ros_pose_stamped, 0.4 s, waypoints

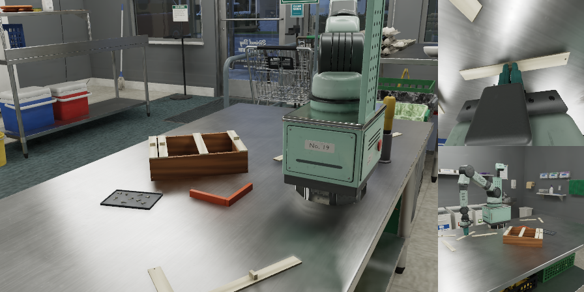R 98 -378 21, 0 0 -100, -52 85 0, 7. Camera -332 1118 513, 51 -80 -31, -85 -53 -3
pose: {position: {x: 0.0977, y: -0.3778, z: 0.0211}, orientation: {x: -0.272, y: 0.962, z: 0.000, w: 0.001}}
gripper: {position: 0.0068}

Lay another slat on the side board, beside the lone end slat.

pose: {position: {x: 0.1184, y: -0.3555, z: 0.0871}, orientation: {x: -0.280, y: 0.960, z: 0.002, w: 0.001}}
gripper: {position: 0.0000}
